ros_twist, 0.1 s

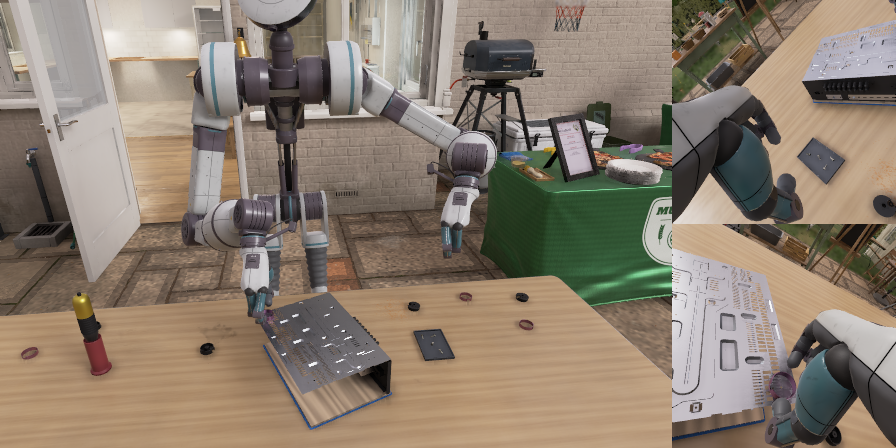R 556 -87 115, 1 8 -100, 98 -19 0, 29, tips 24 24 133, 25 92 135, 8 54 92. L 522 396 235, 0 0 -100, -90 43 0, 28, tips 24 -24 133, 25 -92 135, 9 -55 93. Base. Camera 1485 -25 782, -90 12 -42, 13 99 -1

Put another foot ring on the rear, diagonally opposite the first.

right_twist: {linear: {x: 0.002, y: -0.021, z: 0.073}, angular: {x: 0.00, y: 0.00, z: 0.00}}
right_gripper: {position: 0.029}
right_thumb: {thumb_x: 0.000, thumb_y: 0.000, thumb_z: 0.000}
right_index: {index_x: 0.000, index_y: 0.000, index_z: 0.000}
right_middle: {middle_x: 0.000, middle_y: 0.000, middle_z: 0.000}
left_twist: {linear: {x: 0.000, y: 0.000, z: 0.000}, angular: {x: 0.00, y: 0.00, z: 0.00}}
left_gripper: {position: 0.029}
left_thumb: {thumb_x: 0.000, thumb_y: 0.000, thumb_z: 0.000}
left_index: {index_x: 0.000, index_y: 0.000, index_z: 0.000}
left_middle: {middle_x: 0.000, middle_y: 0.000, middle_z: 0.000}
cmd_vel: {linear: {x: 0.000, y: 0.000}, angular: {z: 0.00}}
